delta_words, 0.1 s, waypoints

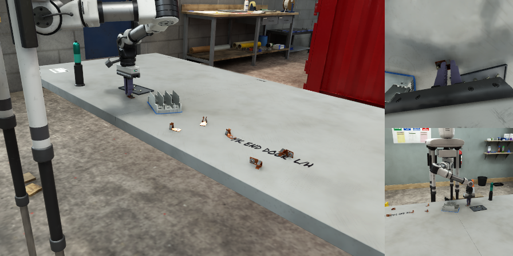R -264 429 1432, 1 100 0, -70 1 71, 9. Base. Camera 1210, 2 38 92, 100 -4 0

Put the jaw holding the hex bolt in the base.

R right 1 tipaway 0 close 9 B500500500
